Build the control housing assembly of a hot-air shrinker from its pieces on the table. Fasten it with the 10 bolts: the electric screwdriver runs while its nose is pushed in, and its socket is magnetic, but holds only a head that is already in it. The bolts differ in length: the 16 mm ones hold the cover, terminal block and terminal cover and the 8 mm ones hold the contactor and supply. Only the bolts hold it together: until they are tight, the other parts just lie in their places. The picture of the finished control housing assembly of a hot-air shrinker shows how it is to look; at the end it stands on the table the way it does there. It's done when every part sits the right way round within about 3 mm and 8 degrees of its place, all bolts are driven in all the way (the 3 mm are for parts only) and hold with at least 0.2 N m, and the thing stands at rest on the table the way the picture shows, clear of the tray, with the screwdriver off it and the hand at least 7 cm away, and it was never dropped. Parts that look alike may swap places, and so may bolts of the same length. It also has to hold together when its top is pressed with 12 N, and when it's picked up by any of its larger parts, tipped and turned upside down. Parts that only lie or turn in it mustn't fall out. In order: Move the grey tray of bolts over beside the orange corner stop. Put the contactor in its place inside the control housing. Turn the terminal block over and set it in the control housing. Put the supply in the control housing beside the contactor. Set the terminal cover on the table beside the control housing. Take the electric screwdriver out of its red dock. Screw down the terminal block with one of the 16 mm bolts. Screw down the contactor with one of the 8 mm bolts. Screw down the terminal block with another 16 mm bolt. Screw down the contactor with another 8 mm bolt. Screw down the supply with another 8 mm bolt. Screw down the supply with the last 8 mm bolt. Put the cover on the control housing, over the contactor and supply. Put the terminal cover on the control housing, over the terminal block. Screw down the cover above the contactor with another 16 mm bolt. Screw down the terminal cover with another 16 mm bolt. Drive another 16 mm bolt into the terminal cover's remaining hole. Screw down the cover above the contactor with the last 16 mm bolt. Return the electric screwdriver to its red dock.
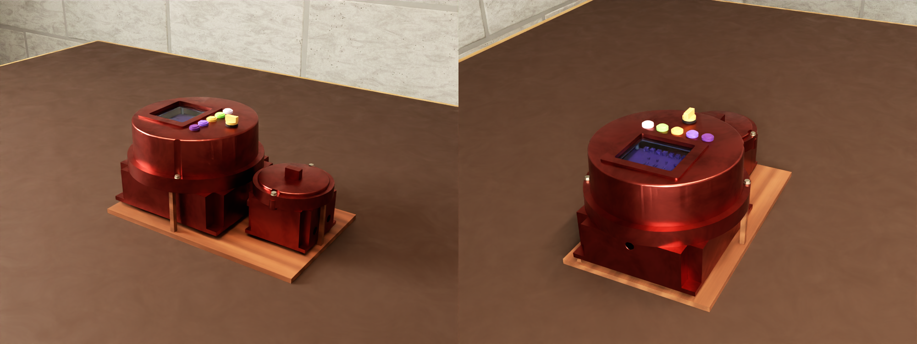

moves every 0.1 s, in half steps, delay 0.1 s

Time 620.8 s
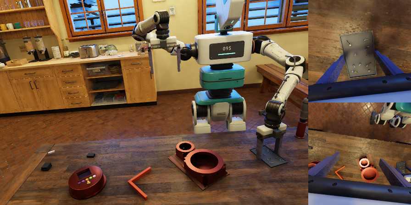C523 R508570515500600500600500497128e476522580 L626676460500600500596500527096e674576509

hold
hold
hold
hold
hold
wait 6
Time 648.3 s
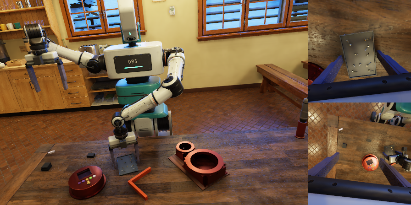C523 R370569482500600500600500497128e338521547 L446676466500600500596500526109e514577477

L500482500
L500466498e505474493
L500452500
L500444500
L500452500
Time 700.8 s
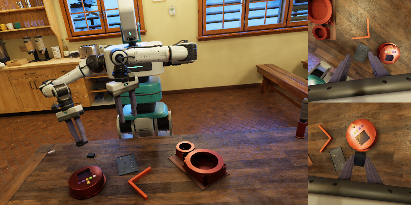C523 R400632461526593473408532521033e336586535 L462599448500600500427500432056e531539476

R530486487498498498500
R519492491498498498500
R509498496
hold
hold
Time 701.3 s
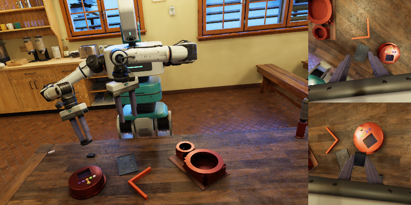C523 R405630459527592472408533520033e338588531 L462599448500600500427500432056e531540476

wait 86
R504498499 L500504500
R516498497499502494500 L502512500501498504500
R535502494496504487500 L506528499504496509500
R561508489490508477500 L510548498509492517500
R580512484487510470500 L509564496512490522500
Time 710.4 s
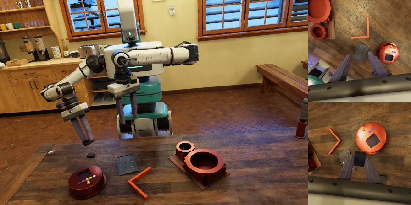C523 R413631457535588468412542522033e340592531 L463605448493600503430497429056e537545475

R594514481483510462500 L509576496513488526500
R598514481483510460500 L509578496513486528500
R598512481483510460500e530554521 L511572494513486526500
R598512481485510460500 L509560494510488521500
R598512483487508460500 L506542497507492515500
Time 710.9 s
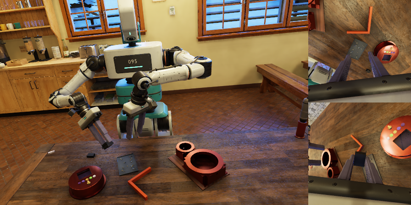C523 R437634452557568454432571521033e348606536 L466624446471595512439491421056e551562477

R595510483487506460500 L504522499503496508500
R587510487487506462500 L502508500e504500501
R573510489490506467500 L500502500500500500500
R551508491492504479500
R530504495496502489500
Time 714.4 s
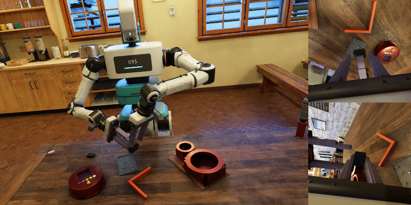C523 R462637448573537443465592515033e363622543 L464632448465593514441490420056e551567478

L489526504
L492520503
L494512503
L496506501
hold
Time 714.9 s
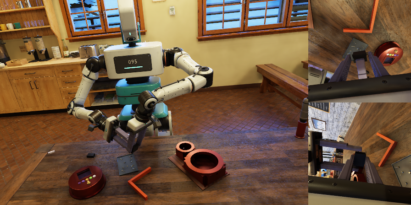C523 R462637448573537443465592515033e363622543 L461638449465593514441490420056e549570478

L500502500
L500500500500500500460
L500500500500500500460
L500500500500500500460
hold
hold
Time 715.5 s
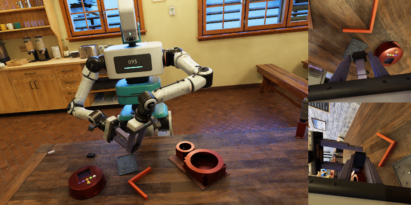C523 R462637448573537443465592515033e363622543 L461638449465593514441490420052e549570478

L500500500500500500460
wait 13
R500502500500500500517
R500504498
R500506498
R496502503 L500498500
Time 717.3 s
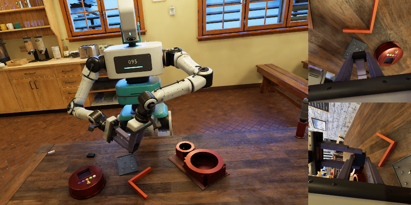C523 R462638448573537443465592515050e363622543 L461639449465593514441490420040e549570478

R490494510e483486505
R475488519
R464484527
R459480534
R457476534
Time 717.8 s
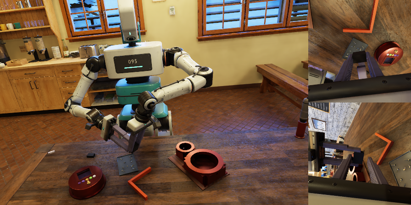C523 R456635453573537443465592515050e355616548 L461638449465593514441490420040e549570478

R466482526
R479490518
R491494508
hold
R500500500
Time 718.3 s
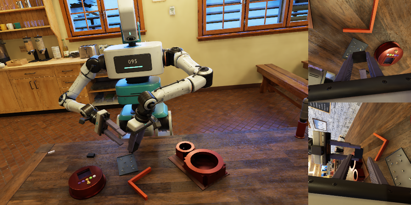C523 R449632458573537443465592515050e349611552 L461638449465593514441490420040e549570478

hold
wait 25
L508500499
L520502497500502498500
L541504493497506496500
L565508488495508493500e534488510
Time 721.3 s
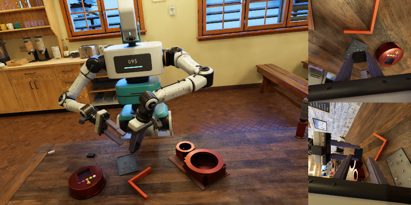C523 R449632458573537443465592515050e349611552 L464639448466593514440490421040e552570479

L585510485492510491500
L598510483492514489500
L603510484492514487500
L601510484492514487500e545486525
L599508485492514489500
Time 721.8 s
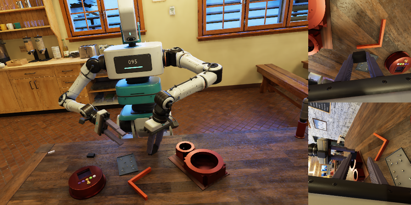C523 R449632458573537443465592515050e349611552 L489641444476597510431490429040e565567484

L601508484492512489500
L601510484494512487500
L599508485494514487500
L598508483494514487500e530488523
L600510482494512487500
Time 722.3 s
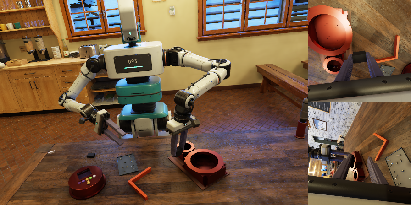C523 R449632458573537443465592515050e349611552 L517644439487599506421493439040e576565492

L598512483494512487500
L593514486494514489500
L581518486494512491500
L561522489497508492500
L537524493499504494500
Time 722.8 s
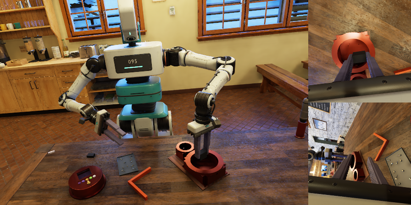C523 R449632458573537443465592515050e349611552 L542648435498600501414498449040e582565497

L516522497
L504516499e500498498
Re497496496 L500508500
L500502498e500500500
Re500492500
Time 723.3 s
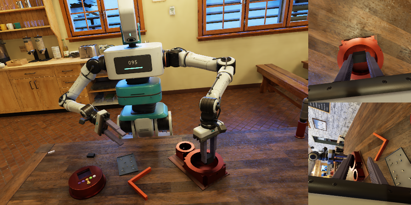C523 R449631458573537443465592515050e348611551 L545652434500600501413500450040e581565497

hold
L498498500
hold
hold
hold
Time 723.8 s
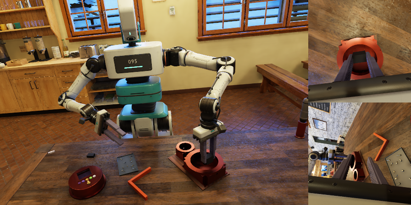C523 R449632458573537443465592515050e349610552 L545652435500600501413500450040e581565497

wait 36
L500502500498500500500
L500504502
L503514506
L503526506
L503536504
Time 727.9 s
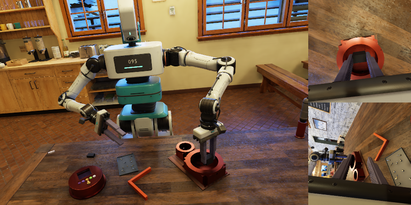C523 R449632458573537443465592515050e349610552 L545655435499600500413500450040e582566497

L500542500
L500538500
L498532500
L500524500498500498500
L500518500
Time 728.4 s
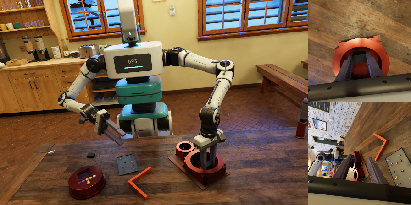C523 R449632458573537443465592515050e349610552 L545665435500600500414500450040e580571497

L500512500
L500508500
L498506500
L498508498
L500508500
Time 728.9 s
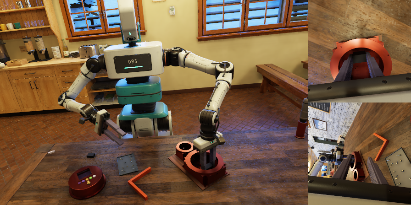C523 R449632458573537443465592515050e349610552 L545668435500600499414500450040e579572496

L502506500
L502504500
L500504500
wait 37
L500502500500500500515
L500502500500500500507
hold
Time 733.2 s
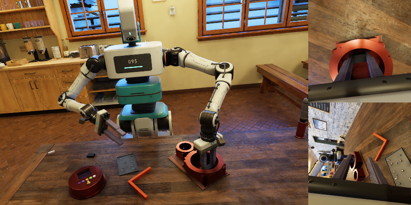C523 R449632458573537443465592515050e349610552 L545669435500600499414499450040e579572496

hold
L500502500
L500498500
L500494500
L500484500
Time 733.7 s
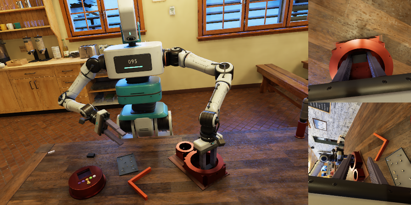C523 R449632458573537443465592515050e349610552 L545668435500600499413500450047e579572496

L500472500
L500456498
L500442500
L500436500
L500436500
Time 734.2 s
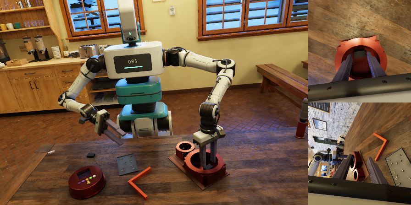C523 R449632458573537443465592515050e349610552 L545655435500600499414499450047e582567498

L500450502
L500468500
L500484500
L500494500
hold
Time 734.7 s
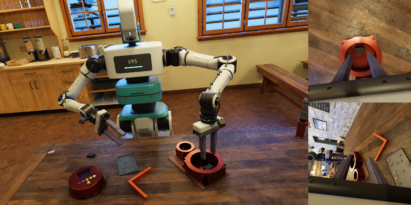C523 R449632458573537443465592515050e349610552 L545647436500600499414499450047e583564499

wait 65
R498500500500500500505
R487504504501498504500
R473508511500496510500
R449514519499494518500
R426520527501490526500
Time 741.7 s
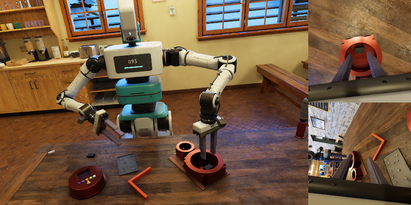C523 R445633460572541444460590514055e343603552 L545647436500600499414499450047e583564499

R412524532501488530497
R407526535500488533500
R405528537500488535500
R405528537502486534500
R403528536504484532500
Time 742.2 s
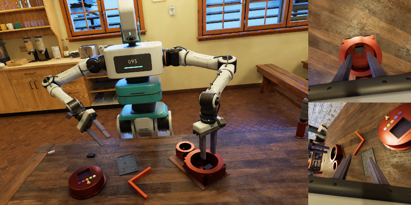C523 R420640469562562452433574508052e329571554 L545647436500600499414499450047e583564499

R401528536506484532500
R401528538506482532500
R401526538504482532500
R399526538506480532500
R399524540506480532500
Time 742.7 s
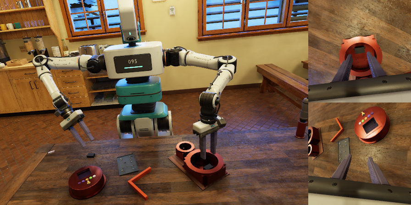C523 R393647479547580464414550498052e329543552 L545647436500600499414499450047e583564499

R401524538507478529500
R401526538509478529500
R399526538509478529500
R397526539509478529500
R401524538511478528500
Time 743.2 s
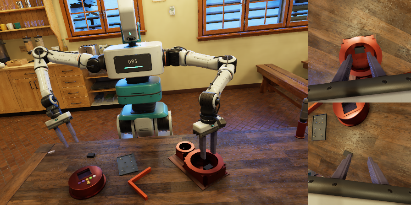C523 R365654490530593478405526482052e331536554 L545647436500600499414499450047e583564499

R403522539513478526500
R403522539512478524500
R401524540514478524500
R405522537514478524500
R416518531512480522500
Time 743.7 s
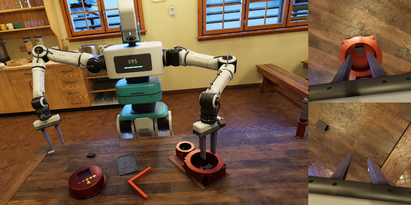C523 R338661501510599494407507463052e331536552 L545647436500600499414499450047e583564499

R439512525509486517500
R460506517506492511500
R481504507503496506500
R494502501
R500500500
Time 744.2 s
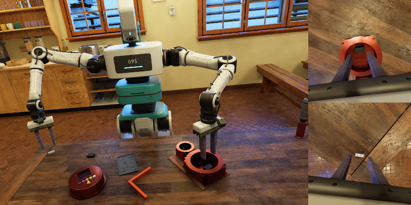C523 R326663505500600500411500454052e331537552 L545647436500600499414499450047e583564499

hold
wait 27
R500502500
R498508502
R498518502
R500530502
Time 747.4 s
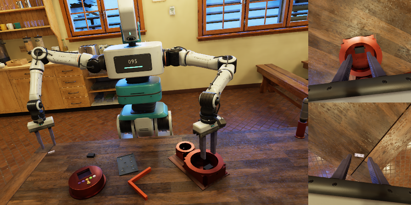C523 R326665506500600500411500455052e330538551 L545647436500600499414499450047e583564499

R500536502
R500536502
R500530500
R498524500
R500516500
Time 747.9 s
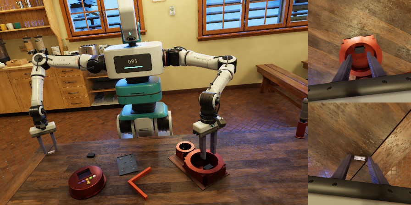C523 R326674506500600500411500455052e329547552 L545647436500600499414499450047e583564499

R500510500
hold
hold
hold
R500500500500498500460
R500500500500498500460
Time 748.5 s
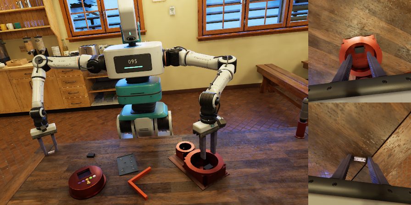C523 R326675506500600500411500454052e328548552 L545647436500600499414500450047e583564499

R500500500500500500460
R500500500500500500463
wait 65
L500500500500500500480
R500498500 L490500502501496504500
R500494500 L475500507501492508500
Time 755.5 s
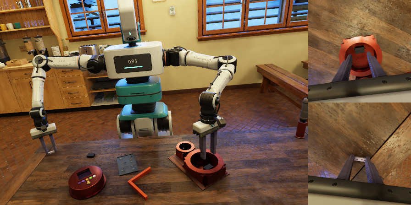C523 R326675506500600500411500454035e328548552 L544647436498600500415498448028e583564499

R500482500 L451500513503482516500
R500470500 L428498519504474524500e502502502
R508462497501502496500 L411496524508468531500
R517458495502506489500 L403492525508464535500
R536460485503512481500 L399492528512462534500
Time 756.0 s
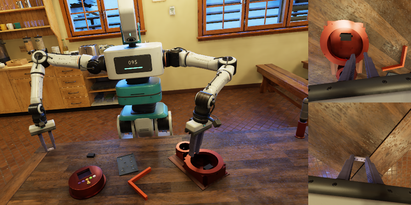C523 R327667505503600501410503456035e330540552 L524647441475597501432484428027e584567500

R557470478503516471500 L397492528514462534500
R574478471504520463500 L395492527516464536500e499516504
R587482466505524459500 L399492528518466535500
R591484464506526456500 L399490528520468535500
R593482463508526454500 L401490528523468537500
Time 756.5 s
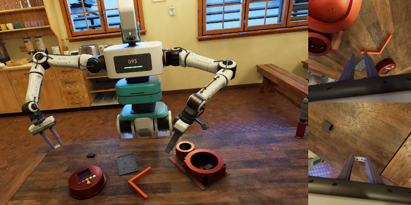C523 R348660498537593501410536475035e328548553 L496644449445584503467481408027e583572501

R591480464510524454500 L399488524525468536500
R587480464512522455500 L397490526527470536500e485532495
R585478465514520455500 L395490529529472536500
R585476467516520454500 L399488528531476535500
R585476467516518454500 L401486528533478535500
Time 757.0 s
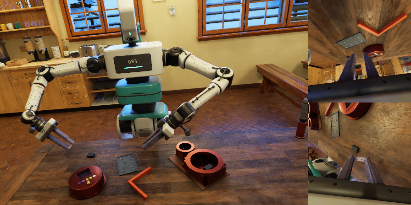C523 R372654488573569500431573500035e329569552 L468641456420560503497502400027e579583500

R587476462518518454500 L403488527535480535500e469552497
R587474462520516454500 L403488527535482535500
R583476465523512455500 L405486525535484535500
R582476467523510455500 L413486524534486533500
R581474465523508455500 L421488522532488529500e451562513
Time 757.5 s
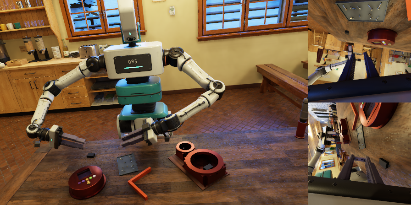C523 R398646477596527498474593526035e336592546 L439637464404528504507539408027e567600500

R579474466523506457500 L440490517524492522500
R578474468525504457500 L461494509515494516500
R574474469523504457500 L481500505507496507500
R568476470521502460500 L494500503
R551482477517500471500
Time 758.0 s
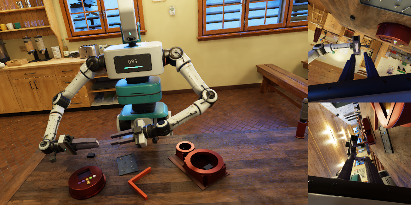C523 R416640469600491498509589545035e350609536 L432636466402518503507549413027e561607503

R532488486511500482500
R515494493
R504498497502502498500
hold
hold
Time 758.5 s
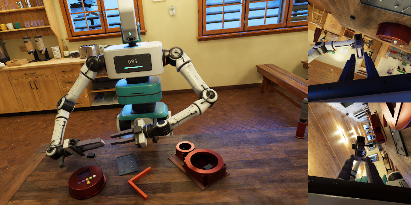C523 R421638467598483497517585550035e354612534 L432636466402518503507549413027e561607503

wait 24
L498500500
L494500499500502502500
L486502500
L474506503
L464508502500502502500
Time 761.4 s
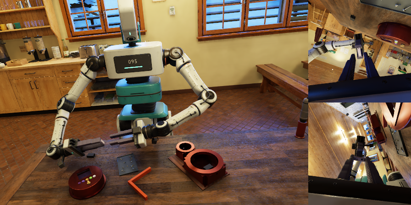C523 R421638467598483497517585550035e354612534 L430637466402517504506549413027e558609502

L462506503e467506486
L464506502
L472506501
L480504500
L490502500
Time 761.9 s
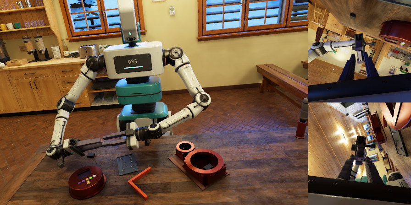C523 R421638467598483497517585550035e354612534 L420638467401516505504549413027e551611499

L494500501
L498500500
hold
L502500500502500500473
hold
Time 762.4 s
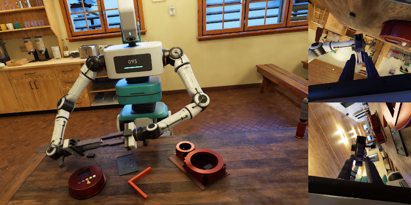C523 R421638467598483497517585550035e354612534 L419638467401517504504550413027e550610499

L500500500
hold
hold
hold
hold
